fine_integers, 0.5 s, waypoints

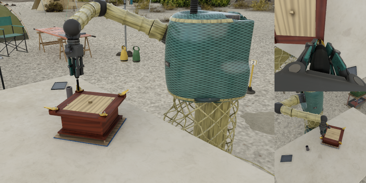R 720 -11 259, 1 1 -100, 68 -73 0, 29. Base. Camera 788 1321 661, -27 -89 -37, -96 30 -1
71957,-1065,25921,-29174,-11480,-128,2943,0,0,0

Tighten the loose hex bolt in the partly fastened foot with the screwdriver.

71963,-1044,25403,-29151,-11467,-136,2,-1,0,-2
